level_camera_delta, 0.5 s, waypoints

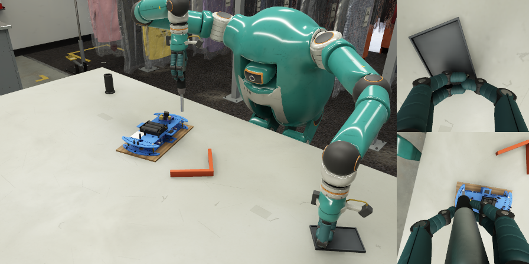R -64 432 1216, 1 100 0, -25 0 -97, 21, tips 0 -19 145, 12 20 147, -12 18 146. L 294 643 636, 0 100 0, -44 0 -90, 0, tips 0 6 129, 12 -3 130, -12 -2 130. Base. Camera 651, 0 48 88, 100 0 0

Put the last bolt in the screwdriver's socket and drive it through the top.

R500499500500500500485t500527487i500477491m500479491 L500488500t500497498i500503498m500501499 B500500500
